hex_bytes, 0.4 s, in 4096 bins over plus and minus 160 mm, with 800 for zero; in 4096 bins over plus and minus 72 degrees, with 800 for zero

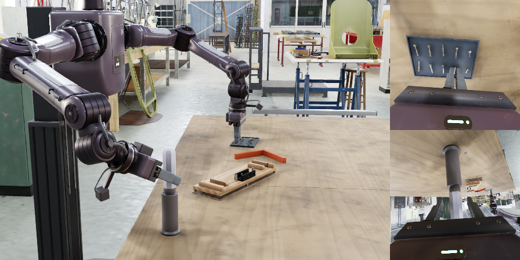R -68 362 1102, 64 50 58, -67 0 74, 58. L 169 490 1950, 0 100 0, -30 0 -95, 4. Base. Camera 1265, 0 22 97, 100 0 0

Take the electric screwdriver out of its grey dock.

8047FA906800800800788800800800800800800EF3800800800
